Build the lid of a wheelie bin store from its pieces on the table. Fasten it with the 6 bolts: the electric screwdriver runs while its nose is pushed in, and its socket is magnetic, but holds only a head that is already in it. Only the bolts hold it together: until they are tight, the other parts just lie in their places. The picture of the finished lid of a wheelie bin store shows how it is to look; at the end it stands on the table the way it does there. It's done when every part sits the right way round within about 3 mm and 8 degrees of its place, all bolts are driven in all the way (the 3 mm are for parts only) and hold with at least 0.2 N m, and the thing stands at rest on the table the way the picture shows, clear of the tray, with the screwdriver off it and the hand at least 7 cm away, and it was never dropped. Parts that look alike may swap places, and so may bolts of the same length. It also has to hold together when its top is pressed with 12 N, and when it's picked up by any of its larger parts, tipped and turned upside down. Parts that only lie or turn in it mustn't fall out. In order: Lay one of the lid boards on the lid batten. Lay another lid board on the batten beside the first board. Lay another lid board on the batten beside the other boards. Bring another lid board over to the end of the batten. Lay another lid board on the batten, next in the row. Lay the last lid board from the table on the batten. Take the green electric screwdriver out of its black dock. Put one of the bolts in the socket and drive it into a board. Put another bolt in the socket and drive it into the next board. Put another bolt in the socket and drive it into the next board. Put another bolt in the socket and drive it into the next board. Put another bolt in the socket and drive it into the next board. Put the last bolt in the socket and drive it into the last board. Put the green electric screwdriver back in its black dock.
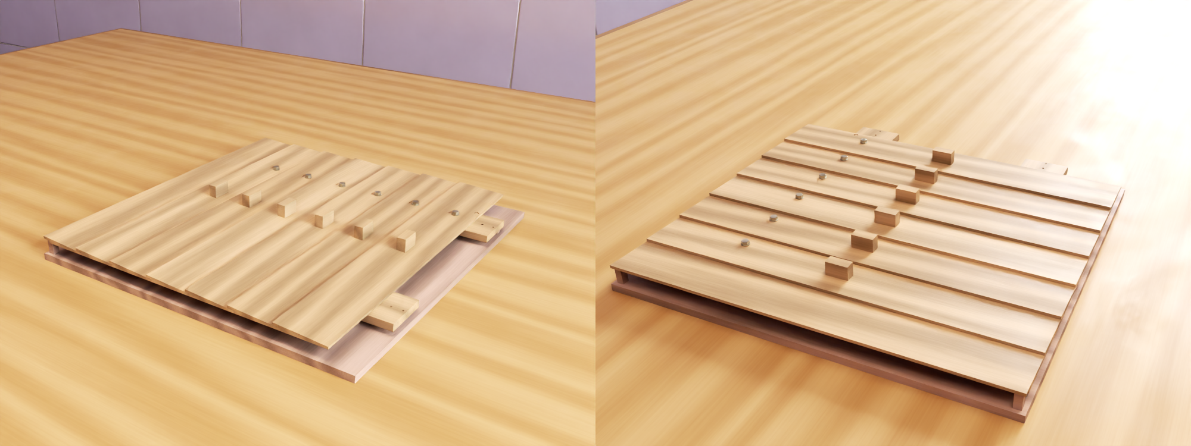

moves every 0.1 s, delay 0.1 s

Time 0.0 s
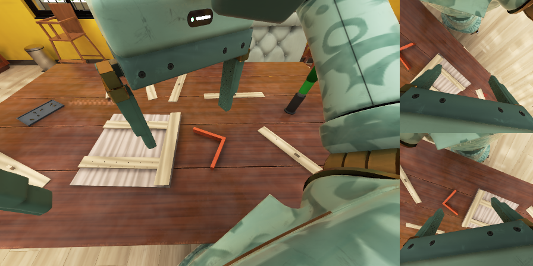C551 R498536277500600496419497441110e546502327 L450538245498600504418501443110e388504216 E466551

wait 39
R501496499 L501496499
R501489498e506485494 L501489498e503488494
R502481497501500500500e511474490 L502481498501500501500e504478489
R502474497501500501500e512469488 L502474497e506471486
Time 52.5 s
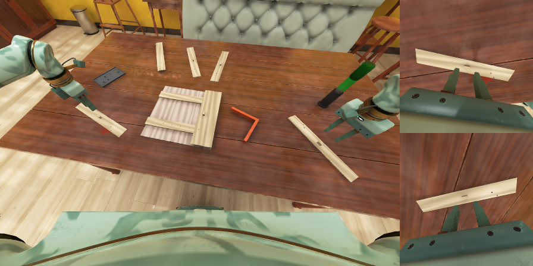C560 R618609308496600501455497589034e638537240 L385610342498600497585500447034e374543270 E500560

hold
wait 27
R500505499
R500512498
R499520497
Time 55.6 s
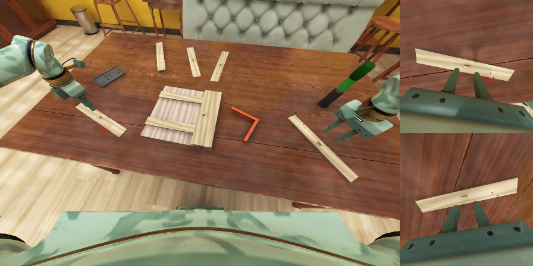C560 R618611307496600501455497589034e638537240 L385610342498600497585500447034e374543270 E500560

R499525496
R500524497
R501520498501500500500
R500514499
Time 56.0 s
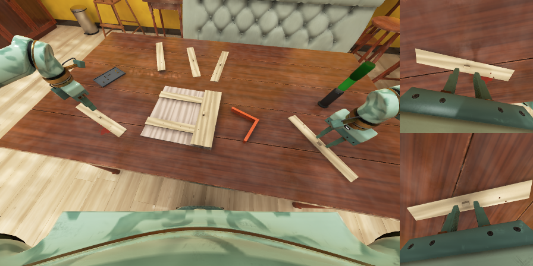C560 R618621306496600501455498589034e637539242 L385610342498600497585500447034e374543270 E500560

R500508499
R500503500
hold
hold
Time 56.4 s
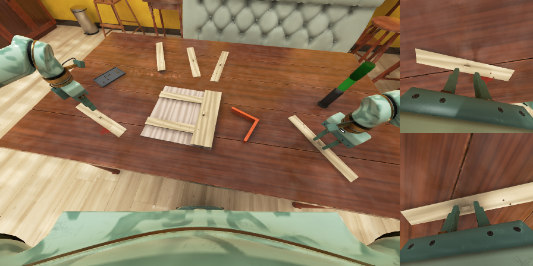C560 R618624306496600501455497589034e637540243 L385610342498600497585500447034e374543270 E500560

R500500499500500500476
hold
hold
R500499500
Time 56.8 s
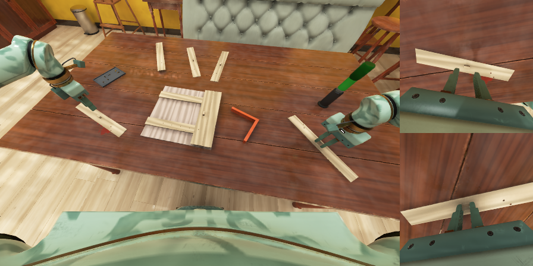C560 R618624306496600501455497589017e637540243 L385610342498600497585500447034e374543270 E500560

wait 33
R500498499
R499495499
R498489500500502500500
R495484501500506500500
R490479502500512500500
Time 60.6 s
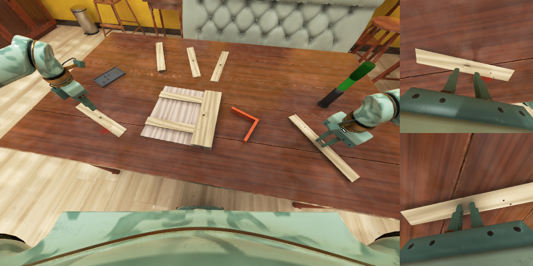C560 R618622306496600501456497590017e637539242 L385610342498600497585500447034e374543270 E500560

R484476504500518500500
R478478505500524500500
R473483507500528500500
R469488509500530501500
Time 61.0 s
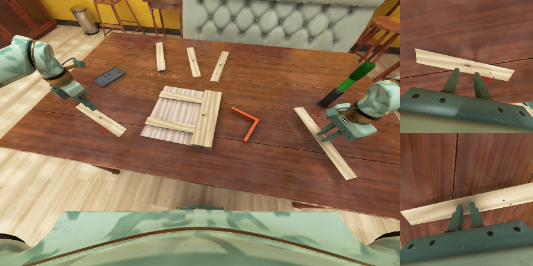C560 R611613309497600502481497598017e637538243 L385610342498600497585500447034e374543270 E500560

R466493510500531501500
R464497510500532500500
R463499509500532500500e492501526
R462499509500532500500
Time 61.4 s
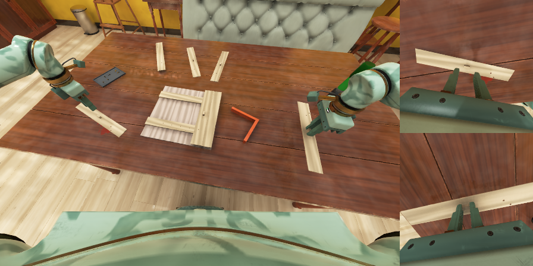C560 R597610314498600503526497596017e635539251 L385610342498600497585500447034e374543270 E500560

R462499510500532501500
R462500510500532501500
R463499510500532500500
R463499511501532500500
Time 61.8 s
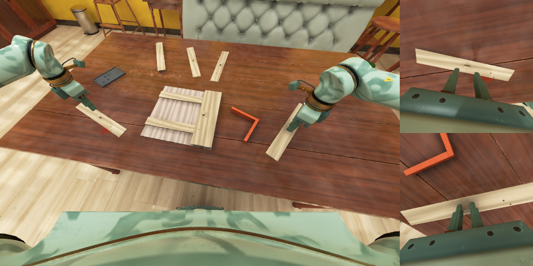C560 R581610320500600503568498573017e630541263 L385610342498600497585500447034e374542270 E500560

R464499511501532500500
R464499512500532500500
R464500511500532500500
R464500511500532500500
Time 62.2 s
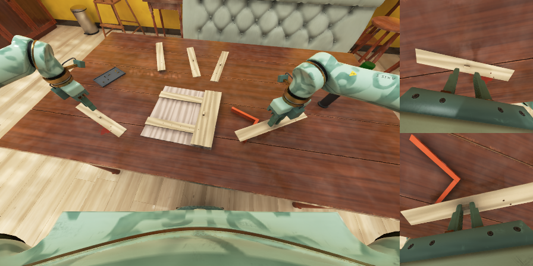C560 R567609326502600503594497534017e622544275 L385610342498600497585500447034e374543270 E500560

R463499511501532501500
R462498510501531501500
R462498510500532500500
R462500510500532500500
